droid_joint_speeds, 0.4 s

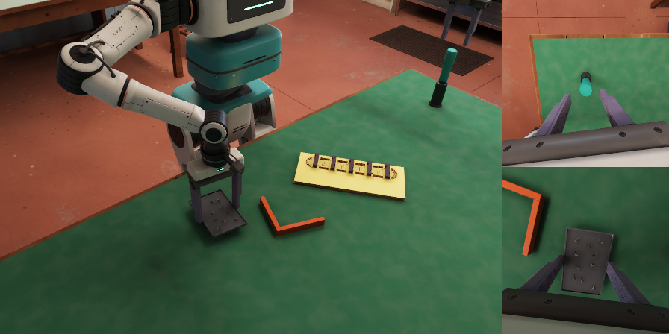R joints 83 66 -111 113 -104 66 60, 377 -318 39, -1 0 -100, -16 -99 0, 96. L joints 78 80 -61 64 -100 104 -100, 396 650 254, 0 0 -100, 99 14 0, 64. Torso joints 384. Base. Camera 1063 -785 854, -59 50 -63, 63 77 1

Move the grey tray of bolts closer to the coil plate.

[-0.05, -0.11, -0.11, 0.04, -0.13, -0.11, 0.26, 0.33, 0.00, 0.00, 0.00, 0.00, 0.00, 0.01, 0.00, 0.50, -0.002, 0.000, 0.000, 0.000]
